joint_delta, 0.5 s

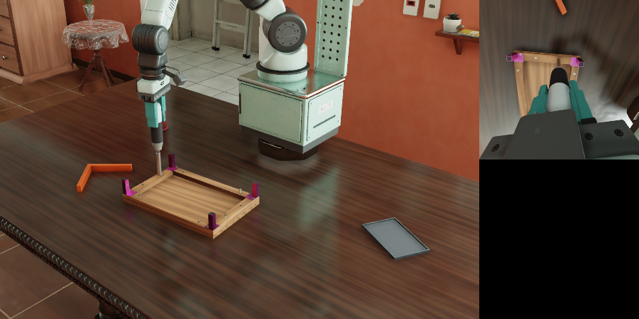R joints 42 37 36 115 -35 39 85, 421 -138 197, 0 -1 -100, -93 -36 1, 32. Camera 1365 983 815, -67 -58 -46, -65 76 0

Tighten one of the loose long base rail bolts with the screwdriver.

R544439553480563575413468
